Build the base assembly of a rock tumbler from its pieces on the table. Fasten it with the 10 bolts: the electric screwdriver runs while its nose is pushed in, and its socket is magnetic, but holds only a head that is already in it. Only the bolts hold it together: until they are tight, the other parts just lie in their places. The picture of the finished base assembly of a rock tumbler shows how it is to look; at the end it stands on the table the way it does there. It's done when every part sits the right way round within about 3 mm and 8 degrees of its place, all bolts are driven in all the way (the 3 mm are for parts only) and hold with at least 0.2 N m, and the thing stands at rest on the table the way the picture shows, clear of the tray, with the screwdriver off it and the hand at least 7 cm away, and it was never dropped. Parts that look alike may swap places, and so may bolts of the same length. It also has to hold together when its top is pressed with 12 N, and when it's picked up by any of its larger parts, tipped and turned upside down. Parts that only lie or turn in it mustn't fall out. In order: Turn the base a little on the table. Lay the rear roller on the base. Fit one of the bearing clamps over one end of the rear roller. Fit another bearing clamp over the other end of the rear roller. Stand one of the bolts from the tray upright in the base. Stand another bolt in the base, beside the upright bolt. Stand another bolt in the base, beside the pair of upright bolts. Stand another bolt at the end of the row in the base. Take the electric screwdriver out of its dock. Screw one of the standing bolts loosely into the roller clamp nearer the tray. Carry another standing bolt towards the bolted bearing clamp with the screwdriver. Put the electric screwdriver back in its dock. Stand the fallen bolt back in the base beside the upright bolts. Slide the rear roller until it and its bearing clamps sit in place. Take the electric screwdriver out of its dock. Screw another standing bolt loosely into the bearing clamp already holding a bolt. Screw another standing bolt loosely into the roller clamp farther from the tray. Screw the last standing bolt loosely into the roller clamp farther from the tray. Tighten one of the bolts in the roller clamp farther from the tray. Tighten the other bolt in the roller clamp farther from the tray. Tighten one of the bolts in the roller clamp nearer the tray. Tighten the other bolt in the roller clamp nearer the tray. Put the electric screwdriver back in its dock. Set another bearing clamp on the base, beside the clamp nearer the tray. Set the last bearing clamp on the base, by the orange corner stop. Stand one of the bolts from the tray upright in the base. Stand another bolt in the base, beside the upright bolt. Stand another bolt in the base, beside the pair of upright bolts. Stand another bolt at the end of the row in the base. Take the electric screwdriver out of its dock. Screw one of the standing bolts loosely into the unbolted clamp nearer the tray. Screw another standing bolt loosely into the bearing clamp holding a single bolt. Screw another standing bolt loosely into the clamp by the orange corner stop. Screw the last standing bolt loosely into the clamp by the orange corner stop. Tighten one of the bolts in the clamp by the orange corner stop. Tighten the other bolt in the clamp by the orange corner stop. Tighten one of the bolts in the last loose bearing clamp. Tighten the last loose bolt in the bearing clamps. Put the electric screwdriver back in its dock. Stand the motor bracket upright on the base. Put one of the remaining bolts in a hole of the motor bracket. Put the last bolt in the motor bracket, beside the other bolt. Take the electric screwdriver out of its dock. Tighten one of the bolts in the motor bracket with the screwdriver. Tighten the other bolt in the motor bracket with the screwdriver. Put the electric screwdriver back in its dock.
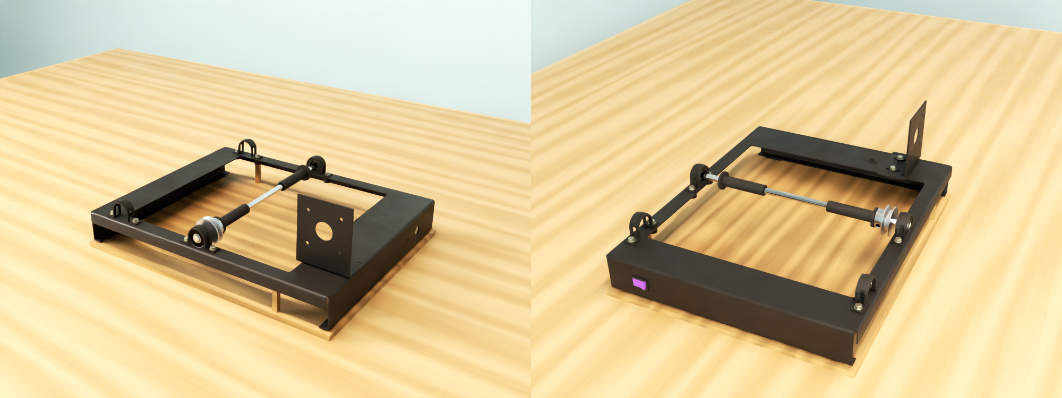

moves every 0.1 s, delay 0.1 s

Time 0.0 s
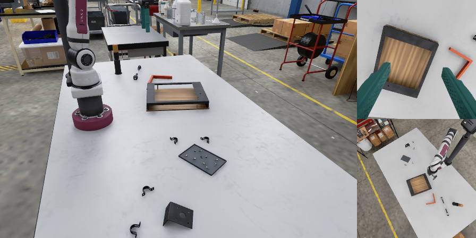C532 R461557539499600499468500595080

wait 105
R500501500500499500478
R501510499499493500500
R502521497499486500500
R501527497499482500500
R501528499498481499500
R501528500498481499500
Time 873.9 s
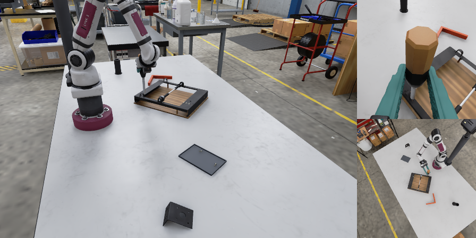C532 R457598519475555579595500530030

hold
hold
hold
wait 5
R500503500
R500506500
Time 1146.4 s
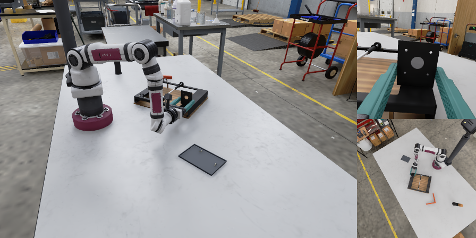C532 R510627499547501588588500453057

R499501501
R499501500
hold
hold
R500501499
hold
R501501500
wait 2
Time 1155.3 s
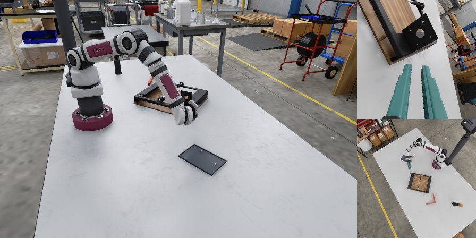C532 R514623473515539591566427520015

R504502486487490490500
R505502487488490490500
R505502487488489490500
R504502487487489490500
R504502486487489491500
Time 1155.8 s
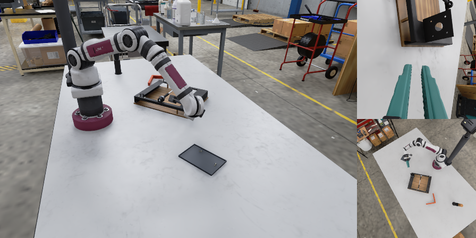C532 R516624466507556582545425548015

R504502485488489492500
R505503485488488492500
R505503485487488492500
R505502485487487492500
R505501486488487493500
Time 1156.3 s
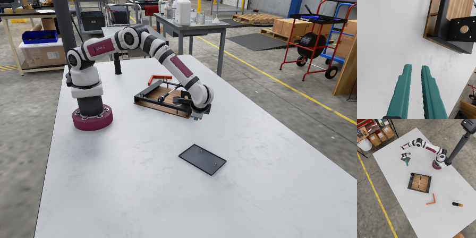C532 R519625458501573568520433572015

R504502486488487493500
R504502485488487493500
R504501484488487494500
R504501484488487495500
R504503484487486495500
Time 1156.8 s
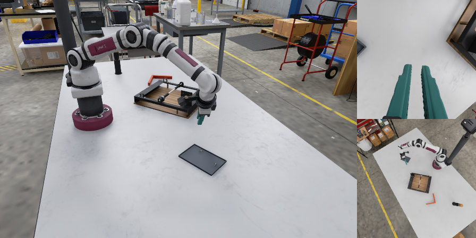C532 R521626450496586550493449586015

R504504483487486496500
R504503483488486496500
R504503483488485497500
R505503483488485497500
R505503483488485498500
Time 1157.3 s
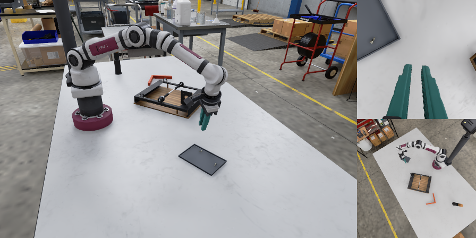C532 R523627441491595529466470589015

R505502482489485498500
R505502482489485499500
R505503482488485499500
R505504483488484500500
R504505482489484501500
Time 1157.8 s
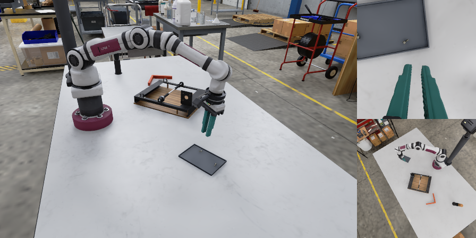C532 R526629431489599506442489580015

R504505482489485501500
R504504482489485501500
R505504481489484502500
R506504481489484503500
R506504482489485503500
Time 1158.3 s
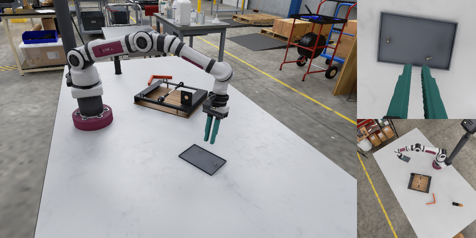C532 R528631422488598483421500561015

R506505483489485504500
R507506482489485504500
R507506481489485505500
R506506482490485505500
R506506484490486505500
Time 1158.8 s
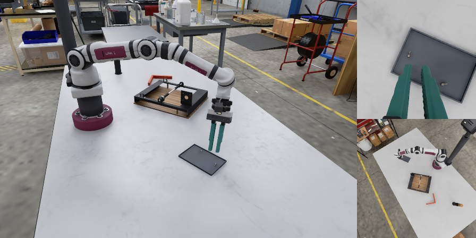C532 R531634412488592462407503536015

R506505486491488505500
R504502492495492503500
R501501497498497501500
hold
hold
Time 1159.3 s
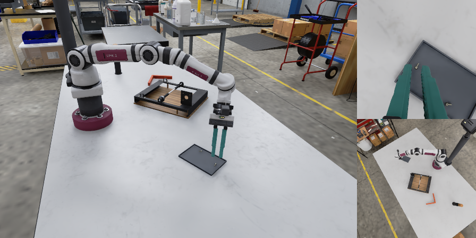C532 R533636407489587451402500522015

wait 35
R499500502502504498500
R497500505504510494500
R495500507506514492500
R494500509506515492500
R493500509506516492500
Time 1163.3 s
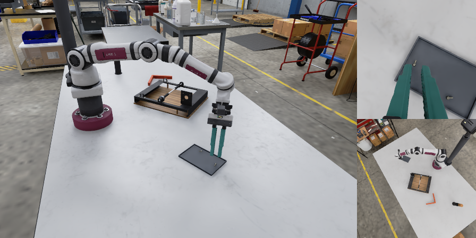C532 R532636409490590457406505534015

R493500508507516493500
R493500508507516493500
R493500508506516493500
R494500508506516494500
R494501509507517494500
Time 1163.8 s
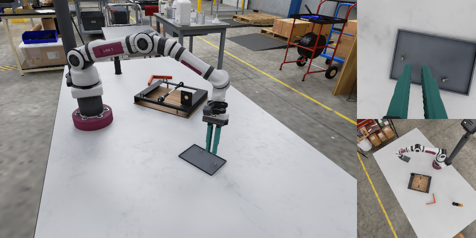C532 R528636414492595470421513561015

R495501508507517494500
R494501507506517495500
R494500507506517496500
R494501507506517496500
R494500507506517496500
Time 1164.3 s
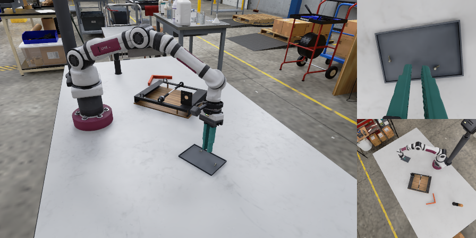C532 R525636418494598483445511583015

R494500508506517496500
R494500508506517496500
R495501507506516497500
R495501507506516498500
R496500507505515498500
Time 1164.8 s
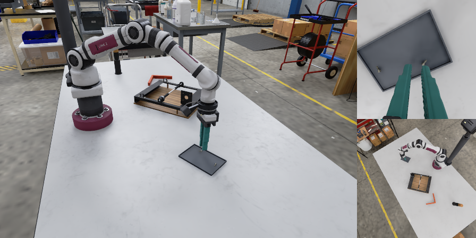C532 R522637422498600494474505597015

R497499505503511498500
hold
R499500500501501500500
hold
hold
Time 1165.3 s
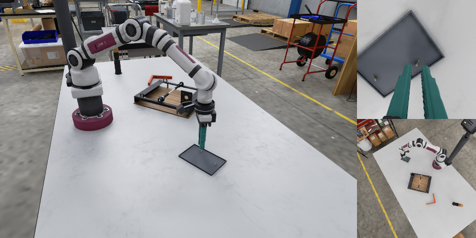C532 R521637424500600500490500600015

hold
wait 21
R500501500500500500497
R500506500500498500500
R500511500500497500507
R499511501
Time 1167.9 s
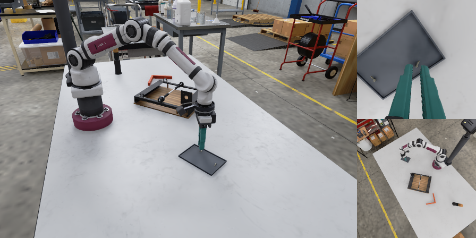C532 R521638424500600500488500599012

R499509501500499500500
R500507500500499500500
R500506500
R500505500
R500504500
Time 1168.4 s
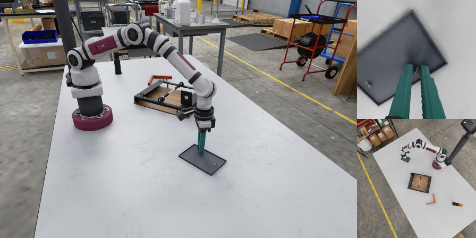C532 R521643424500600500487500599012

R500502500
hold
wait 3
R500500500500500500497
hold
hold
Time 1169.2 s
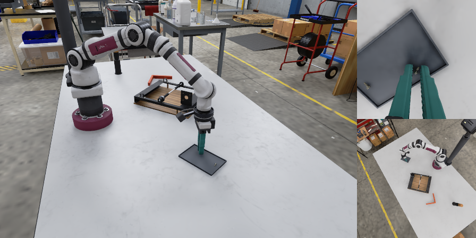C532 R521643424500600500487500599012

R500500500500500500497
hold
hold
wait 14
R500497500500501500500
R500492500500504500500
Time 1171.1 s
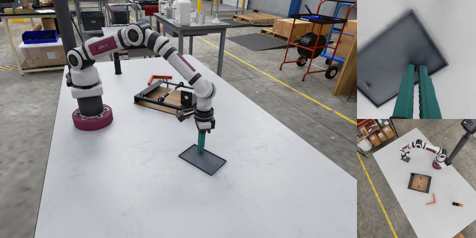C532 R521643424500600500487500599006

R501492500500509500500
R501495500500512500500
R501497500500515500500
R500499499500518500500
R500500499500519500500
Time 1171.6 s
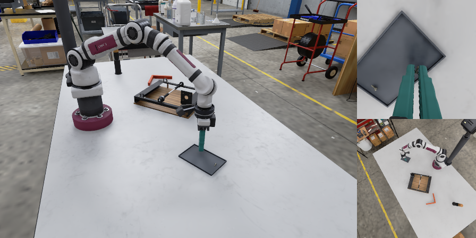C532 R521640424500600500507500600006

R500500499500518500500
R500499499500518500500
R500500500500519500500
R500500500500519500500
R500500499500519500500
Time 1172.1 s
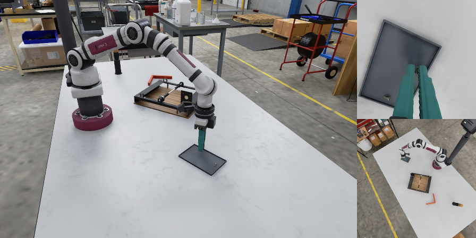C532 R521640423500600500541500591006

R501500499500519500500
R501500499500519500500
R500500499501518500500
R500500499501518500500
R501500499500519500500
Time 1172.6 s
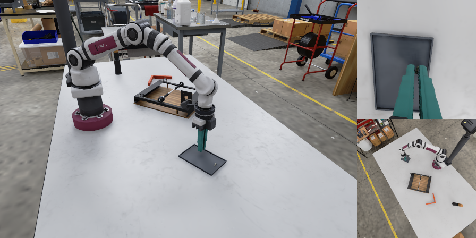C532 R521640423499600500567500574006

R500500500500519500500
R500501500500519500500
R500501499500519500500
R501500500500518500500
R501500500500518500500
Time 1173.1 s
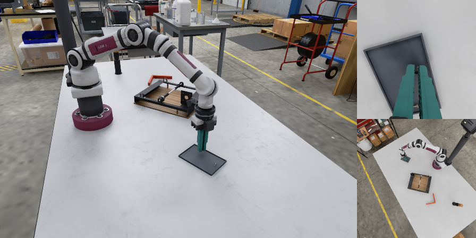C532 R521641423499600500590501543006

R501500500500519499500
R501500499500519499500
R501499499500519500500
R500500499500519500500
R501500499500518500500
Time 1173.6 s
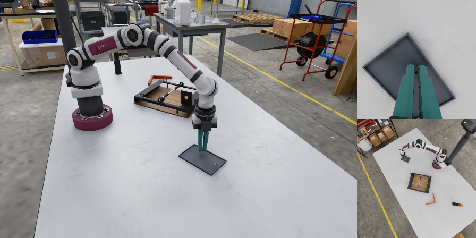C532 R522640422500600500600500509006

R501499500500518500500
R500499500500519500500
R500500500500519500500
R500500499500519500500
R500500499500518500500
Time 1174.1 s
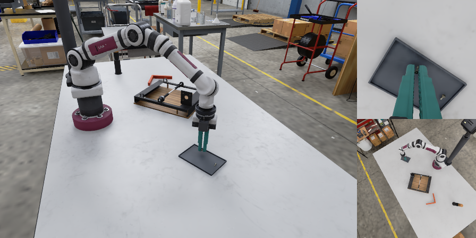C532 R522640422500600500598500478006

R500500499500518500500
R500500499500519500500
R500499499500519500500
R501499500500519499500
R501500500500519499500
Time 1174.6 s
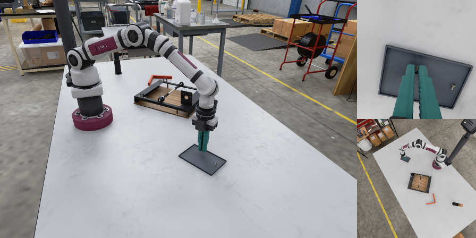C532 R522640422500600500582500443006

R500500500500519500500
R500500499500518500500
R500500499500518500500
R500501499500517500500
R500501500500515500500
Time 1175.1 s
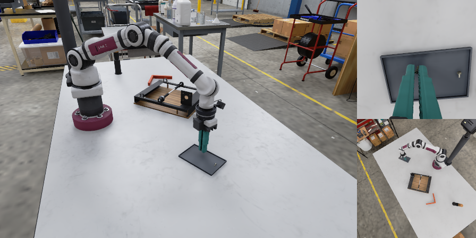C532 R522640421500600500558500418006

R500502500500513500500
R500502500500510500500
R500503500500506500500
R500505500500504500500
R500506500
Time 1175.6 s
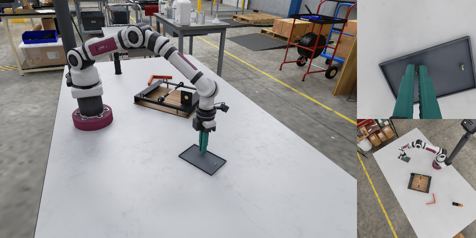C532 R522641421500600500542500409006

R501506500
R501504500
hold
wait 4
R500500500500500500507
hold
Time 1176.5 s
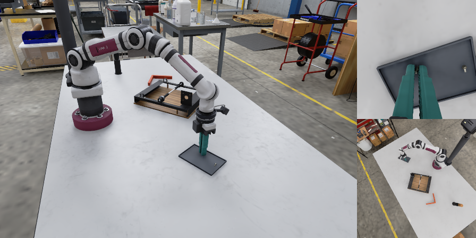C532 R522643421500600500541500409006

hold
hold
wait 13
R500498500501500499500
R500494500503500499500
R500492499505499498500
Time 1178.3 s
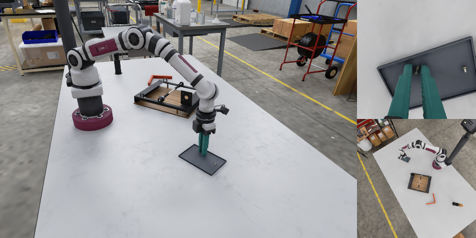C532 R522643421501600500541500409013

R499493499508498496500
R498495499511497495505
R498497500513496493500
R498498500514496491500
R498499500514497489497
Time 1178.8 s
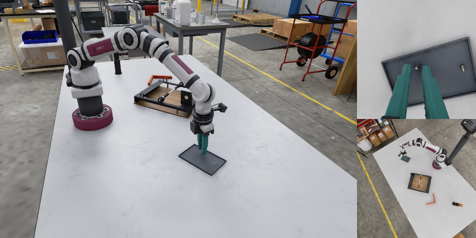C532 R522640421508598517545511411018

R498499500514497488500
R498498500513498488500
R498498499512498487500
R498499499511499486500
R498499500511500485500
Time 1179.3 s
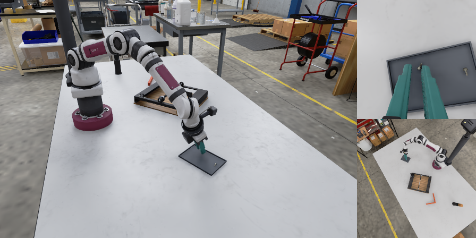C532 R521639421527588540553522418015

R498499500510501485500
R499498499509501485500
R499498499508502484500
R498499499507503484500
R498498499506505484500
